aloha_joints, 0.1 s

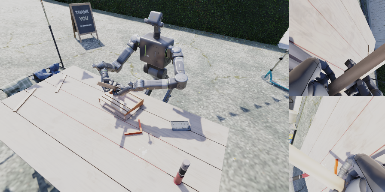R joints 50 10 -21 81 65 -71 96, 608 12 258, 0 100 -1, 66 -1 -75, 14, tips 17 27 106, 17 68 107, 6 45 63, -10 43 56, -22 42 51. L joints 78 38 -87 91 101 -21 106, 571 -12 225, 2 -100 3, -67 0 74, 11, tips 17 -29 106, 18 -64 108, 6 -45 63, -10 -43 56, -22 -42 51. Torso joints 275. Base. Camera 1211 713 948, -63 -42 -65, -59 80 5
[1.362, 0.666, -1.510, 1.585, 1.770, -0.374, 1.858, 0.12, 0.017, -0.029, 0.106, 0.018, -0.064, 0.108, 0.006, -0.045, 0.063, -0.010, -0.043, 0.056, -0.022, -0.042, 0.051, 0.875, 0.180, -0.365, 1.414, 1.131, -1.238, 1.669, 0.15, 0.017, 0.027, 0.106, 0.017, 0.068, 0.107, 0.006, 0.045, 0.063, -0.010, 0.043, 0.056, -0.022, 0.042, 0.051, 0.275, 0.000, 0.000, 0.000]

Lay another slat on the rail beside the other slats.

[1.361, 0.665, -1.509, 1.585, 1.771, -0.375, 1.856, 0.00, 0.018, -0.036, 0.103, 0.020, -0.055, 0.104, 0.006, -0.044, 0.063, -0.010, -0.043, 0.056, -0.021, -0.042, 0.051, 0.875, 0.180, -0.364, 1.415, 1.131, -1.238, 1.669, 0.17, 0.017, 0.026, 0.106, 0.017, 0.068, 0.107, 0.006, 0.044, 0.063, -0.010, 0.043, 0.056, -0.021, 0.041, 0.051, 0.275, 0.000, 0.000, 0.000]
